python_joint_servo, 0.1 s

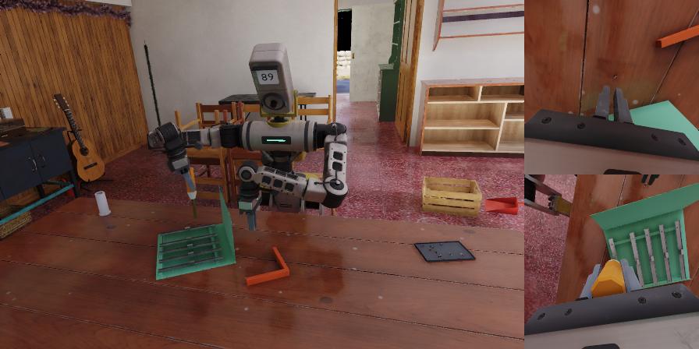R joints 90 70 -70 115 -66 103 111, 347 -266 951, -12 23 -97, 88 48 1, 33. L joints 66 6 -70 97 -113 108 172, 375 -36 817, -1 0 -100, 100 -2 -1, 9. Torso joints 301. Base. Camera 1347 304 1417, -89 -27 -37, -26 96 -6
right.servo_j([1.564, 1.230, -1.220, 2.002, -1.160, 1.796, 1.934])
right.gripper.move(0.033)
left.servo_j([1.153, 0.110, -1.223, 1.701, -1.964, 1.891, 3.005])
left.gripper.move(0.009)
torso.move(0.301)
base.move(0.000, 0.000, 0.000)

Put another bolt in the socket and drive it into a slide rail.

right.servo_j([1.567, 1.230, -1.218, 2.000, -1.157, 1.799, 1.933])
right.gripper.move(0.023)
left.servo_j([1.173, 0.124, -1.252, 1.700, -1.943, 1.862, 2.986])
